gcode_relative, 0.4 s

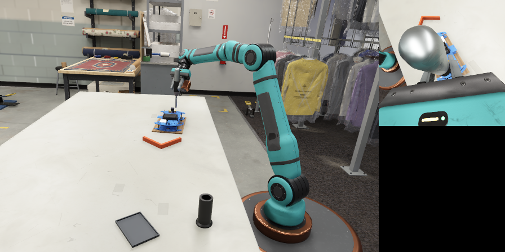R 517 -568 193, 35 64 -68, 88 -48 0, 32. Base. Camera 689 991 534, -16 -93 -34, -99 15 5

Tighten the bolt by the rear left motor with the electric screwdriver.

G91 G1 X44.2 Y-9.2 Z-10.8 A-0.3 B-0.1 C-1.0 S0.2
